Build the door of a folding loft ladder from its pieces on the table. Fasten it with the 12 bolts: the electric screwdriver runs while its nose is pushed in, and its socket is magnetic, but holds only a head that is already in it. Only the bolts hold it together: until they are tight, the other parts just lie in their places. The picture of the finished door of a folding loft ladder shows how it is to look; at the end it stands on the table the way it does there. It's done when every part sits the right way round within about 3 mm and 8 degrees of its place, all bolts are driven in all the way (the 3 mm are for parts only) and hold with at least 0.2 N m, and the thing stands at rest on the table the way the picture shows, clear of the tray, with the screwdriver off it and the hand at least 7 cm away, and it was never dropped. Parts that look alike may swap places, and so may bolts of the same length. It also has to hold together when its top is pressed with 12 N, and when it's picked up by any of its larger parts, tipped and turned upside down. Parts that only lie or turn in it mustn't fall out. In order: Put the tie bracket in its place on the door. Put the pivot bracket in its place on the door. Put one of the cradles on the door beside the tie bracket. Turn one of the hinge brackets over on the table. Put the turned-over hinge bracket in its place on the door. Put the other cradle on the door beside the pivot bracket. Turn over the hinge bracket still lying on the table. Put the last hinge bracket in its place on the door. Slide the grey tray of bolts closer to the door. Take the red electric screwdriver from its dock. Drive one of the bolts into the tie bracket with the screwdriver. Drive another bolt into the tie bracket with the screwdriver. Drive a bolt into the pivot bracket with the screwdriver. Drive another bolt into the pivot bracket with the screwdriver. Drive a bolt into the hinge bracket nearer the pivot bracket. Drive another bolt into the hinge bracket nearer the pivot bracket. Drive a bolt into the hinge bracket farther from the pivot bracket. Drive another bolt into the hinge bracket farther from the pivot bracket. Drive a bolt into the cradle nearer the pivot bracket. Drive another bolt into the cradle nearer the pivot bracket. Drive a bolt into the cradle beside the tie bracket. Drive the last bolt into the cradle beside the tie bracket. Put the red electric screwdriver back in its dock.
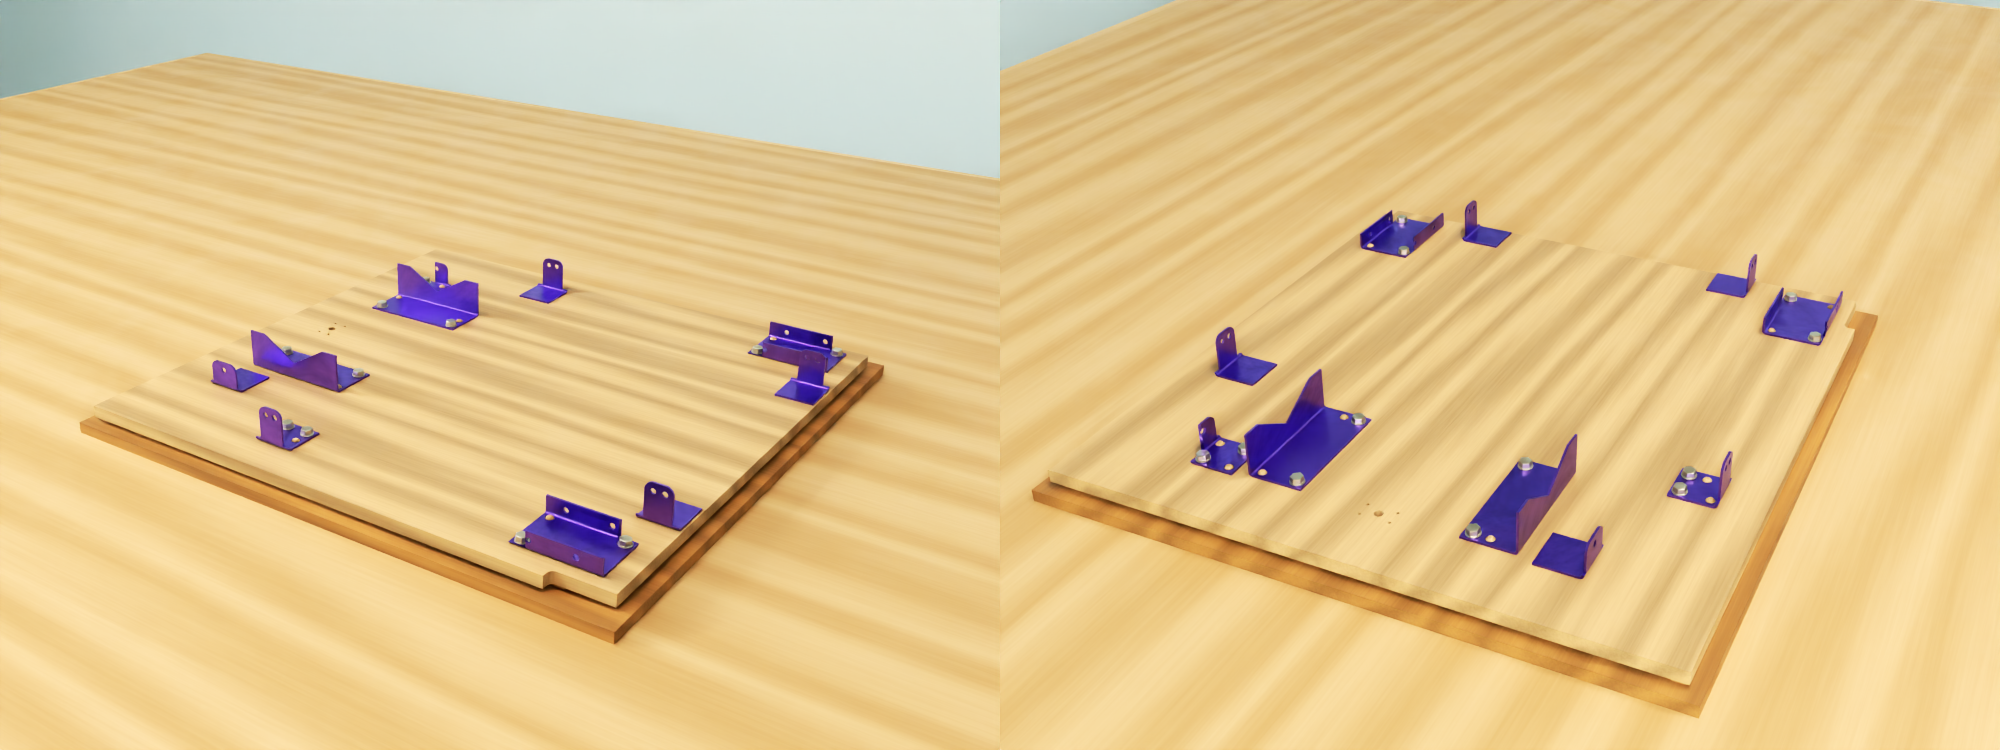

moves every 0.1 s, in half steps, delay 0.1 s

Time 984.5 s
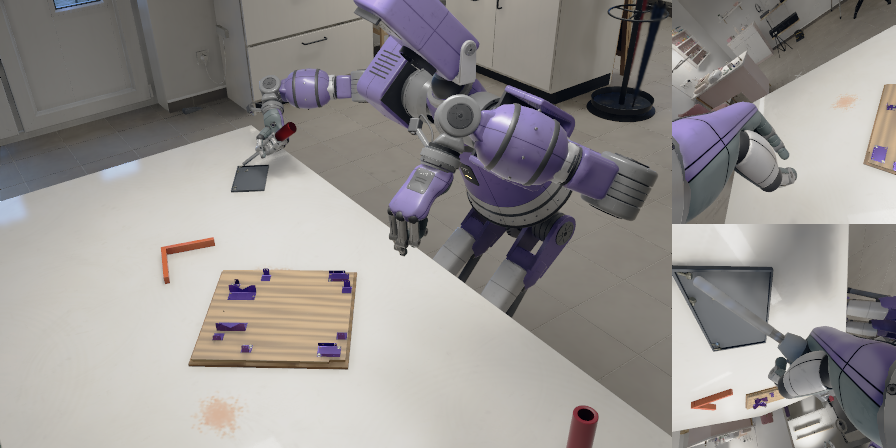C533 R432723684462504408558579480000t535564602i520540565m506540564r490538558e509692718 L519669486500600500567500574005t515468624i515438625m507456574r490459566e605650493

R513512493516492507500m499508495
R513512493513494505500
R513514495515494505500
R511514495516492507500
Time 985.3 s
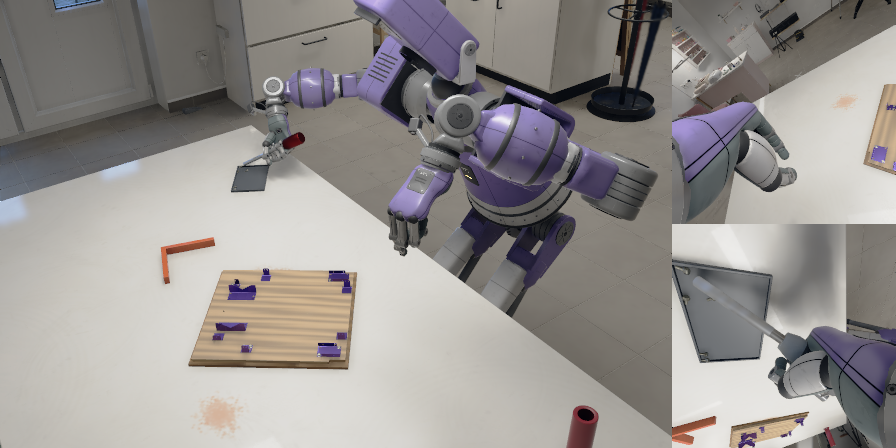C533 R437729681470518406551586501000t535564602i520540565m505540565r490538559e513692720 L519669486500600500567500574005t515468624i515438625m507456574r490459566e605650493

R500500500m501507495
R500498500502500500500
hold
hold
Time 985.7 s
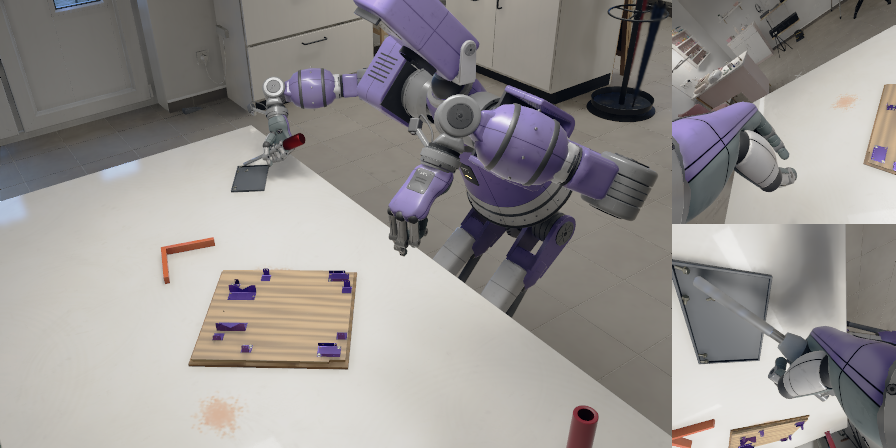C533 R437729681470520406551586502000t535564602i520540565m506540564r490538558e514691720 L519669486500600500567500574005t515468624i515438625m507456574r490459566e605650493

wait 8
Rm499508495
hold
hold
hold
hold
hold
hold
Rm501508495
hold
hold
hold
hold
Ri501506493
R500500502
R500504502500500502500
R498510500501500504500
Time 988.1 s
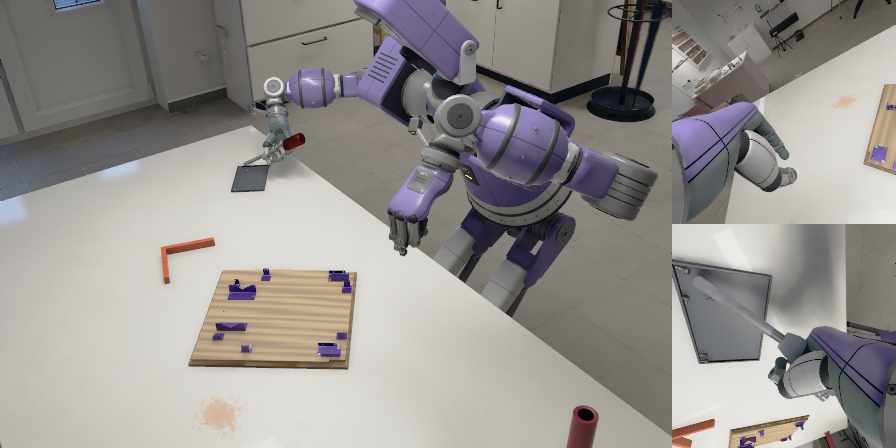C533 R437729681470519406550586502000t535564602i521540565m506540564r490538558e514691720 L519669486500600500567500574005t515468624i515438625m507456574r490459566e605650493

R499512502503500503500
R499512502
R500510502m499507494
R499506502
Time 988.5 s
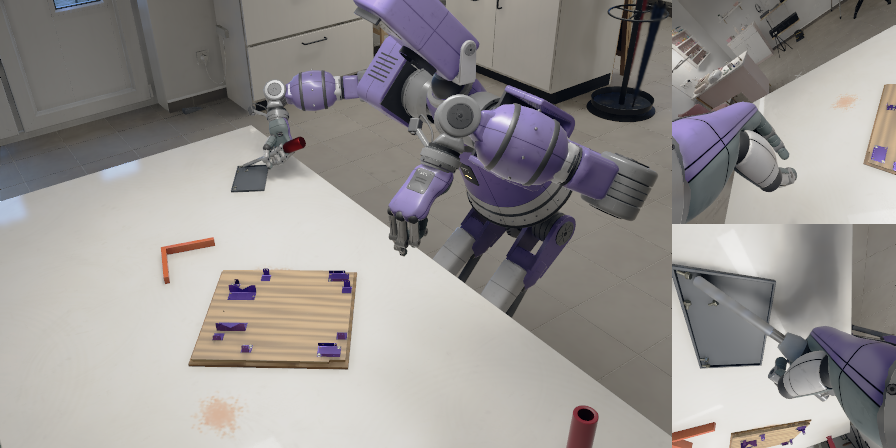C533 R437732682470519407549587502000t535564602i521540565m506540564r490538558e514692719 L519669486500600500567500574005t515468624i515438625m507456574r490459566e605650493

R499504504
R499502504m500508495
R499502504i501507494
R497502503
